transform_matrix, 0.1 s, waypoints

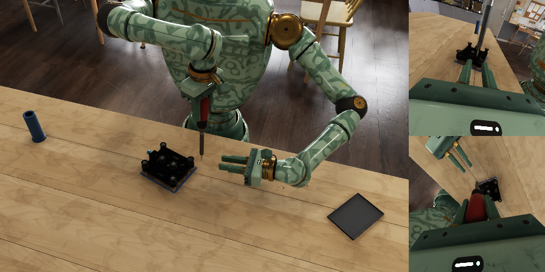R 475 81 284, 0 1 -100, 91 -41 -1, 34. L 474 154 102, 0 -99 -15, -100 0 0, 24. Base. Camera 1168 294 917, -68 -20 -71, -30 95 2
right matrix: 0.408 0.913 -0.004 0.475 0.913 -0.408 0.006 0.081 0.004 -0.006 -1.000 0.284; gripper: 0.034
left matrix: 0.000 -1.000 0.003 0.474 -0.148 -0.003 -0.989 0.154 0.989 0.000 -0.148 0.102; gripper: 0.024
base: 0.000 0.000 0.000

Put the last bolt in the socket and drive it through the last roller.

right matrix: 0.199 0.980 -0.002 0.468 0.980 -0.199 -0.002 0.069 -0.002 -0.001 -1.000 0.284; gripper: 0.000
left matrix: -0.002 -1.000 -0.004 0.472 -0.362 0.004 -0.932 0.210 0.932 0.000 -0.362 0.101; gripper: 0.029
